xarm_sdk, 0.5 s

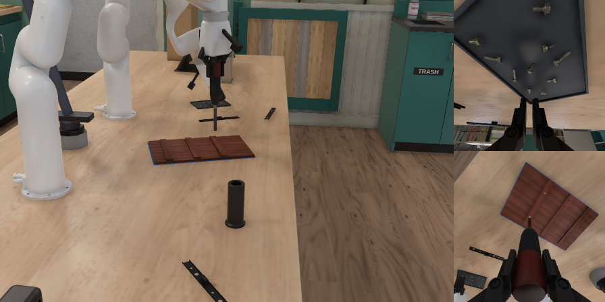R 457 74 252, 1 0 -100, -64 -77 -1, 34. L 427 528 47, 44 -2 -90, -1 100 -3, 8. Camera 629 -1479 593, -8 93 -37, 100 9 2
right.set_servo_cartesian([456.9, 74.0, 252.2, -179.3, -0.5, -39.8])
right.set_gripper_position(328)
left.set_servo_cartesian([427.1, 527.7, 47.1, -178.1, 26.4, -178.7])
left.set_gripper_position(76)

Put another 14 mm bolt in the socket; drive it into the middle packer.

right.set_servo_cartesian([457.1, 73.9, 253.4, -179.3, -0.5, -39.8])
right.set_gripper_position(0)
left.set_servo_cartesian([432.0, 528.0, 31.7, -178.1, 26.5, -178.7])
left.set_gripper_position(86)
